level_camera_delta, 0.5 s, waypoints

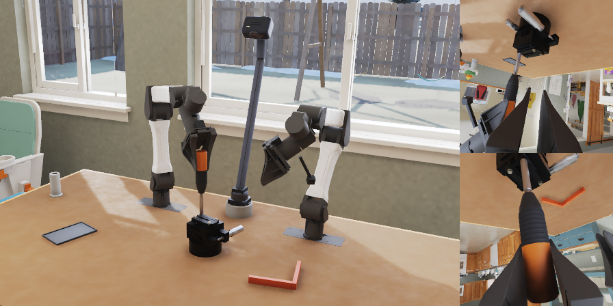R -78 468 1437, 33 70 -64, 89 0 46, 36. L 114 492 1388, -80 60 -2, 3 0 -100, 17. Camera 728, 1 28 96, 100 -2 0

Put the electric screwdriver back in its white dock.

R500496500500500500490 L500500500
